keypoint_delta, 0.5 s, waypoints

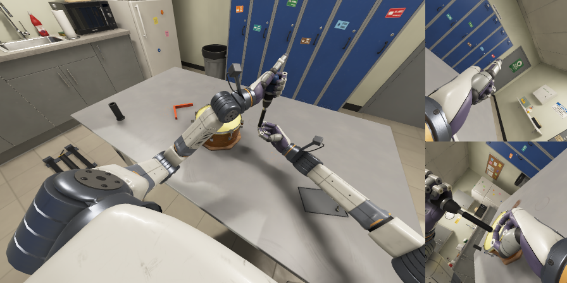R 179 392 429, -97 -13 21, 21 -2 98, 0, tips 18 41 105, 19 53 107, 6 45 63, -10 43 56, -22 42 51. L 245 192 414, 97 -11 -22, -20 13 -97, 0, tips 66 -95 80, 21 -37 69, 5 -34 67, -12 -32 65, -27 -37 69. Base. Head 32 48. Camera 559, 0 74 67, 100 0 0

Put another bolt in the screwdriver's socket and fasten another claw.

R500500500499500495501500504t500512494i503486488m500500500r499500499l500500500 L501498499500502500500502500t499499500i500499497m500498495r500497495l500499497 B500500500
